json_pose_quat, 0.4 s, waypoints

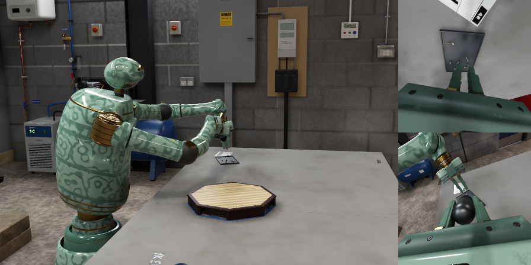R 583 263 935, 26 89 -37, 95 -30 -7, 36. L 617 436 833, 17 -40 -90, 99 3 17, 15. Base. Camera 417 -1952 1373, 3 98 -19, 100 -3 -2
{"right": {"position": [0.583, 0.263, 0.935], "rotation": [0.355, -0.679, -0.472, -0.437], "gripper": 0.036}, "left": {"position": [0.617, 0.436, 0.833], "rotation": [0.206, 0.692, 0.687, -0.084], "gripper": 0.015}, "base": [0.000, 0.000, 0.000]}

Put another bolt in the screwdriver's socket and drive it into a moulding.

{"right": {"position": [0.586, 0.200, 0.983], "rotation": [0.354, -0.679, -0.472, -0.437], "gripper": 0.026}, "left": {"position": [0.629, 0.421, 0.829], "rotation": [0.055, 0.512, 0.857, -0.014]}}
